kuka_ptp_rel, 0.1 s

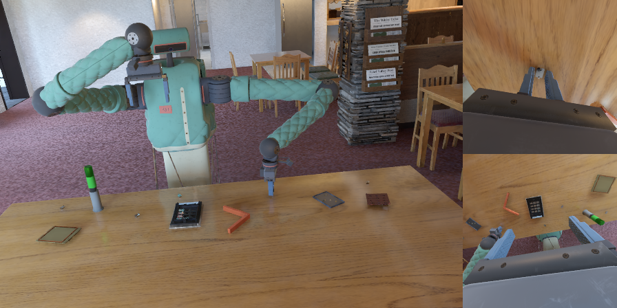R joints 103 23 -69 90 -77 115 -108, 752 -6 528, 0 0 -100, 0 -100 0, 110. L joints 83 79 -103 127 76 -75 -54, 548 426 19, 0 0 -100, 97 -25 0, 22. Torso joints 606. Base. Camera 2022 223 828, -92 2 -38, 6 100 -8

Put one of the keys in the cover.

L: PTP_REL {A1 -0.17, A2 -0.07, A3 -0.06, A4 -0.09, A5 -0.16, A6 0.17, A7 0.03}
